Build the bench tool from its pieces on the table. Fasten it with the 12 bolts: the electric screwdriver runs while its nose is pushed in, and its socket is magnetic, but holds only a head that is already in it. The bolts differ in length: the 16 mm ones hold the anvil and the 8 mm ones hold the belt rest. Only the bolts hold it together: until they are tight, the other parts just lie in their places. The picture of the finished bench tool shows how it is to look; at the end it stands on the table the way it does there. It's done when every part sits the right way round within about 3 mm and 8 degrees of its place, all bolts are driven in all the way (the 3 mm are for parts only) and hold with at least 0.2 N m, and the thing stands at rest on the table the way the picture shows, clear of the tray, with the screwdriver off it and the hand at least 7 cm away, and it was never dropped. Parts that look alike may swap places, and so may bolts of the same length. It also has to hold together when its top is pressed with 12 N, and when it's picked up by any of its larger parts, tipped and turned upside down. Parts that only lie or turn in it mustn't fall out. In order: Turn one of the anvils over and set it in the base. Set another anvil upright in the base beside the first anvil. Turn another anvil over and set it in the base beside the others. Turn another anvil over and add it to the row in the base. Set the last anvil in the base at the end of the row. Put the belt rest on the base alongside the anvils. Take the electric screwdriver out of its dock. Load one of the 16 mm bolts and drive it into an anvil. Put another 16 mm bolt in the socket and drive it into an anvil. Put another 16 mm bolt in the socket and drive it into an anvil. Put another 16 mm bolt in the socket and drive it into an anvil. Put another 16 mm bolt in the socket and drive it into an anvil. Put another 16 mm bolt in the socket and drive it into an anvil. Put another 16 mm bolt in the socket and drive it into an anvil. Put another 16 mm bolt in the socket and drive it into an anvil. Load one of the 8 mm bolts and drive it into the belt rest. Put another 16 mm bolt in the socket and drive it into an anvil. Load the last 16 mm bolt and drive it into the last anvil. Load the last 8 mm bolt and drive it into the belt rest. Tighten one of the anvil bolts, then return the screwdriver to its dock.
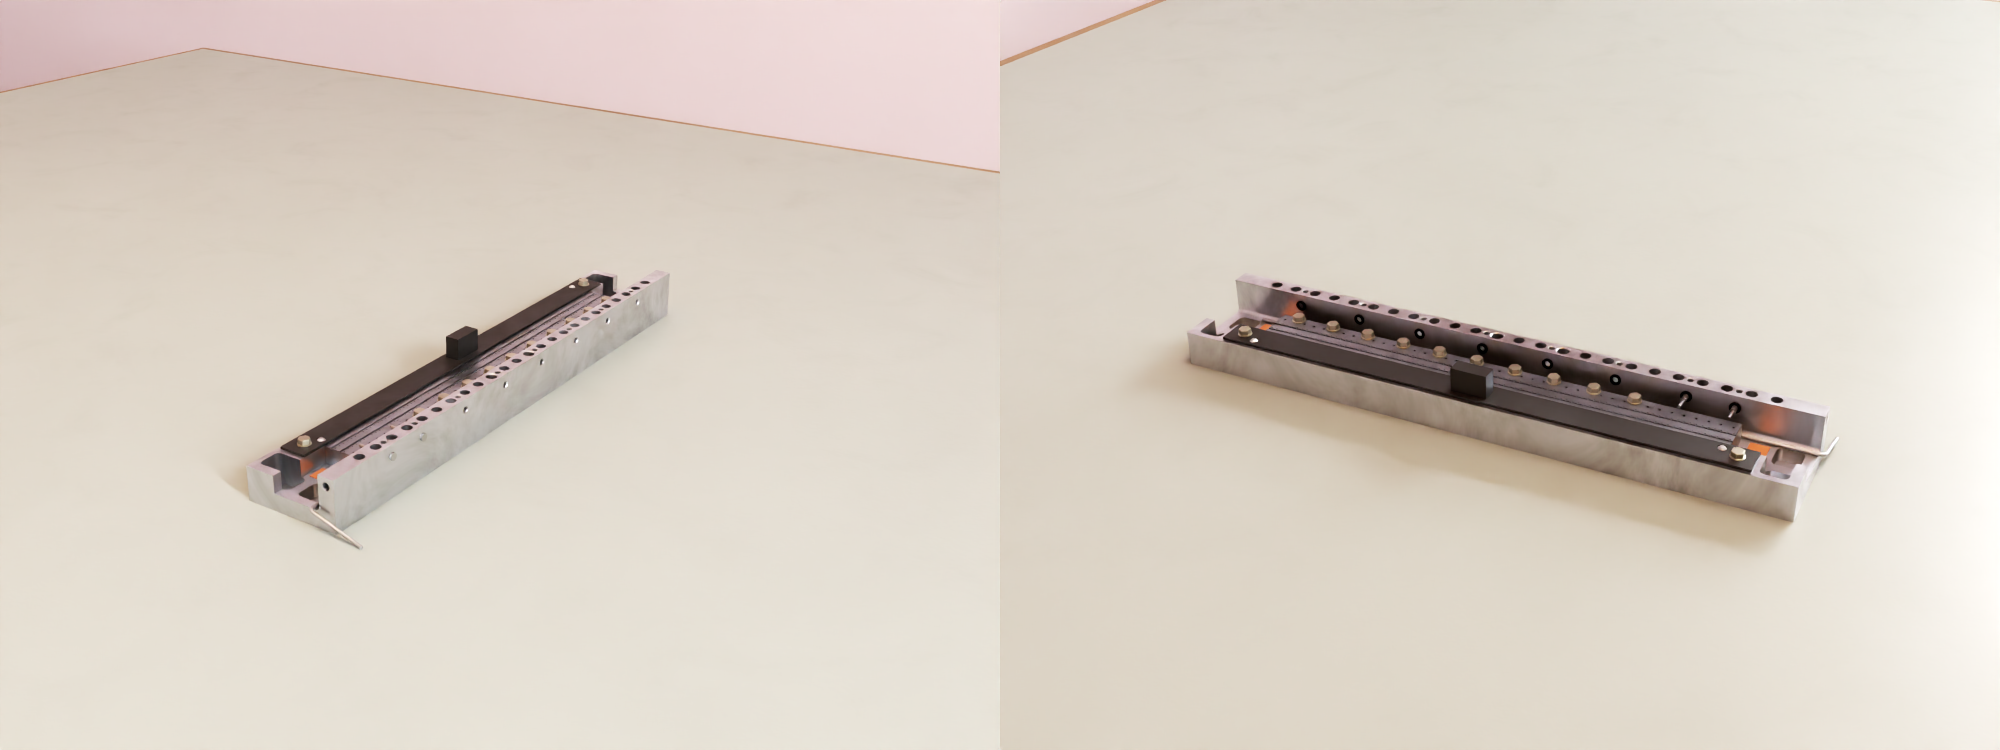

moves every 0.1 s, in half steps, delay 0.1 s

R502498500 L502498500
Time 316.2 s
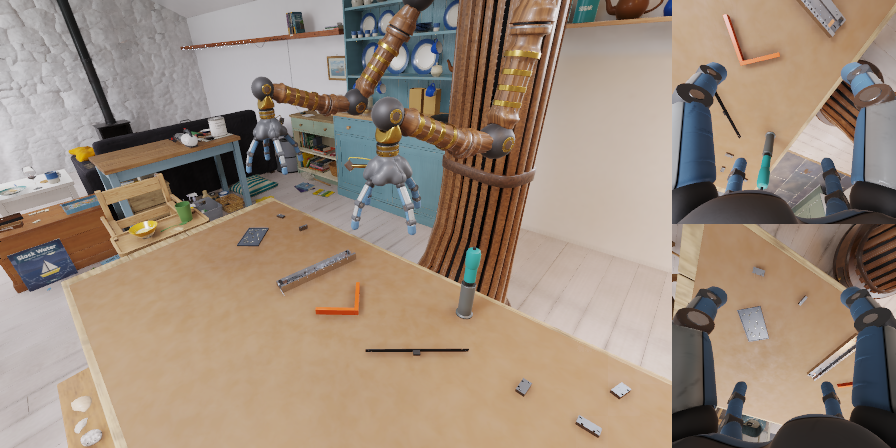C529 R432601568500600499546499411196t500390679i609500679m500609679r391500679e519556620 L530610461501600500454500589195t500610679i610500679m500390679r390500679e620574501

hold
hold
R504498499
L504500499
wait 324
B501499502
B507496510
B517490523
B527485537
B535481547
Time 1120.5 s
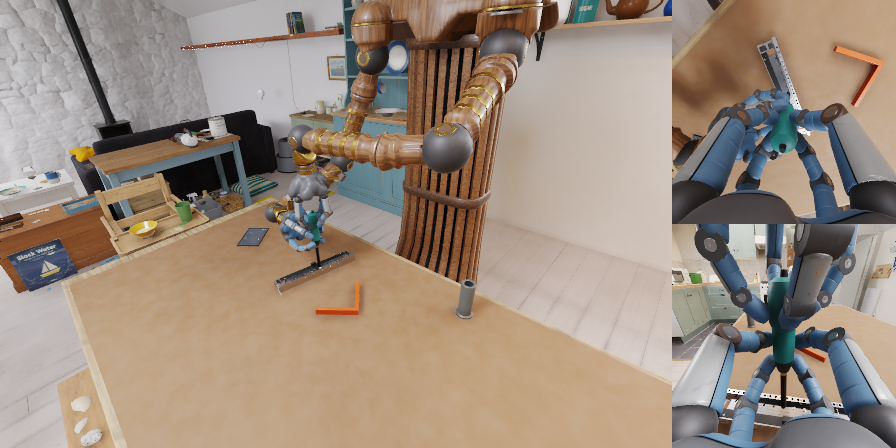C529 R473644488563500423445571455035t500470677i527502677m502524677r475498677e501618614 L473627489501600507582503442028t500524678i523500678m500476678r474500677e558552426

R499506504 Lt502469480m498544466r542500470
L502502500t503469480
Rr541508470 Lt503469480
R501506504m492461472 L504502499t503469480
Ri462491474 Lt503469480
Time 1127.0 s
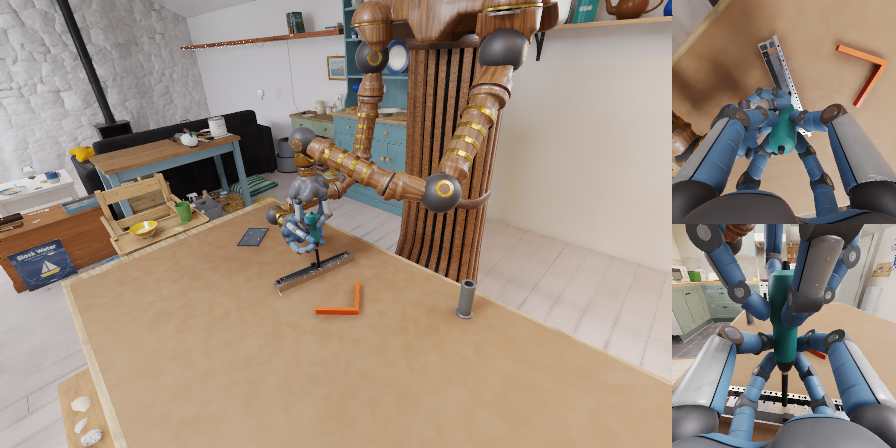C529 R473647488563501422445571456027t500474676i525505676m507520675r481494674e518623592 L472628489500600507582504443028t500523677i522498678m498475679r474501677e566592452

Lr542497471
Rr532509477
Ri462492473
Lm504544468
hold
Li459504470
Rr532510477
Ri462492472
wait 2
Ri462491472
Rr532511478 Lm504544468r542497470
Rm491464473 Lt499471481
Lt499471481i459504470
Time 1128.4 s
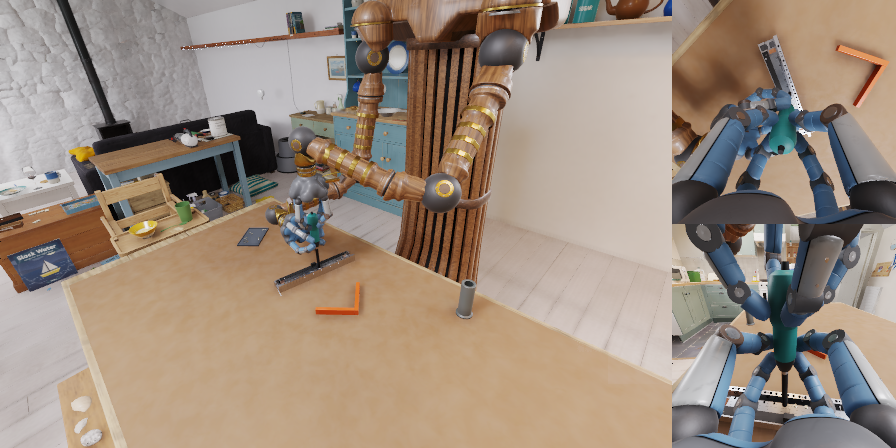C529 R473647488563501422445571456027t500474676i525505676m507520675r481495674e518623592 L472628489500600507582504443028t500523677i523498678m499475679r474500677e566592453

Rr532511477 Lt499471481
Rt500512493i479496488m496480488r517504490 L505504497t499471481r542497470
Rt500501500i499500500m500499500r501500500 Lt499471481
Rt500499500i501500500m500501500r499500500 Lt499471481
Rt500499500i501500500m499501500r499501500
Rt500499498i501499499m499501499r499501499
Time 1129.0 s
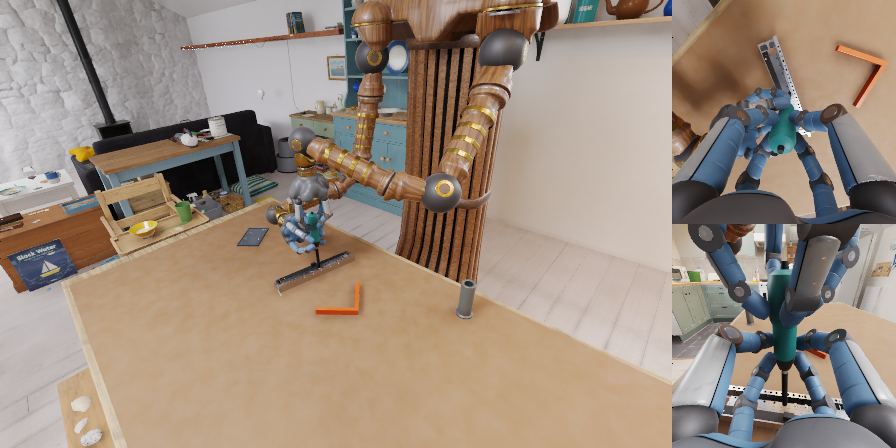C529 R473647488563501422445571456033t500470677i528506677m508522676r479494676e518623592 L472628489500600507582504443028t500523677i523500678m500475679r475499676e566592452

Rt500499498i501499499m499502499r498501499 Lt499471481
Rt500491500i510497500m496515501r485503501 Lt499471481m500543469r541499471
Rt500482502i519495502m495525503r475505503 Li458501469
Rt500481502i517495502m494520503r479505503 Lm499543469r540500471
Rt500492502i509497502m496510502r489503502 Li458500469
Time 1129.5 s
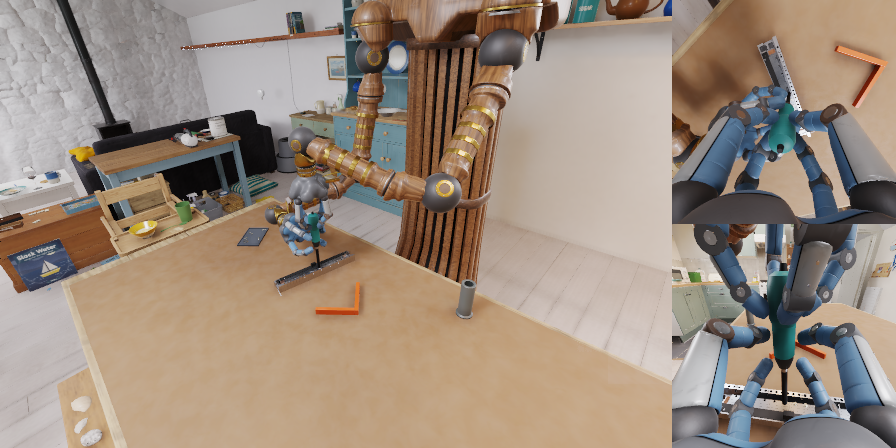C529 R472646489563500422445571456065t500456678i541502677m504540678r461498677e518623592 L472628489501600507582504443028t500523677i524501678m502475679r475498676e566592452

Rt500502501 Lm498543469
hold
Rm499500500 Li458500469r540501471
Lt500470480
Li458499469m498543469
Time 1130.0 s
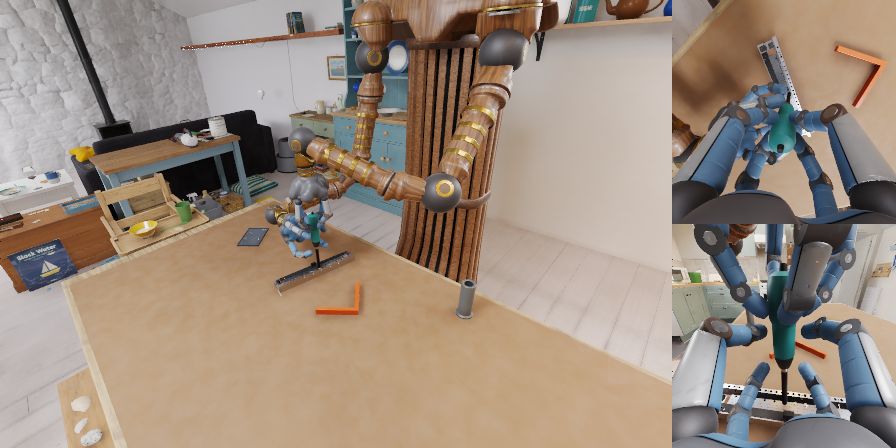C529 R472646489563500422445571456072t500454679i546500679m500546679r454500678e518623592 L473628489501600507582504443028t500523677i524500678m502475679r475499676e566592452

hold
R499498504t500499500i501500500m500501500r499500500
R494498509
R486498519t500497500i503500500m500503500r497500500
R476498534i502500500m500502500
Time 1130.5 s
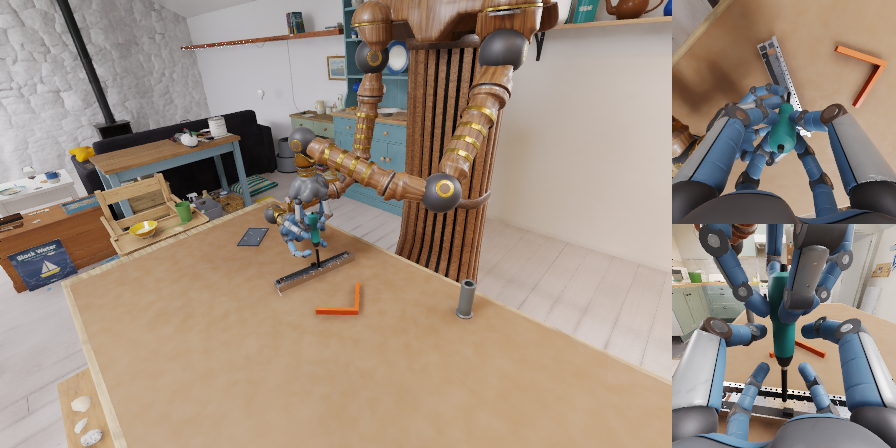C529 R471646490563500422445571456073t500454679i547500679m500546679r454500678e517623592 L473628489501600507582504443028t500523677i524500678m501475679r475499676e566592452

R467500548t500495500i504500500m500504500r496500500
R459500556
R459500556t500496500i505500500m500505500r495500500 Lr541501470
R462498551 Li458499469m498543469
R468498542t500497500i504500500m500504500r496500500
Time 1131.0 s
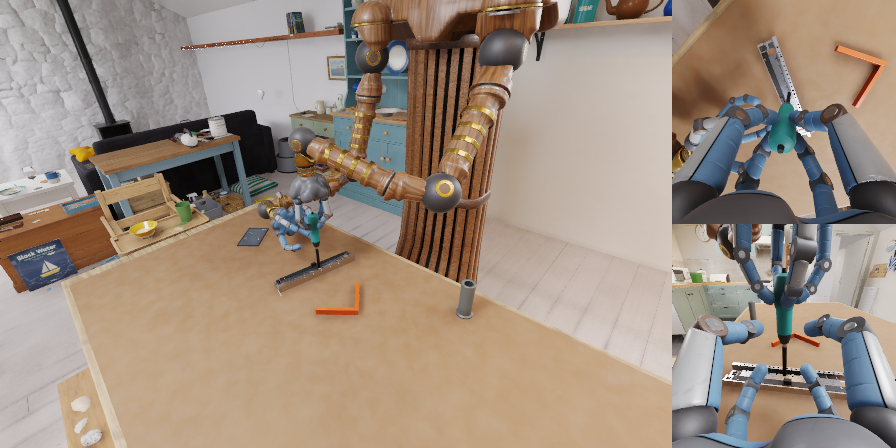C529 R460647504563500422445571456085t500448679i552500679m500552679r448500679e512622593 L472628489501600507582504443028t500523677i524500678m501475679r475499676e566592452

R474498532i502500500
R484498520
R494498509
hold
hold
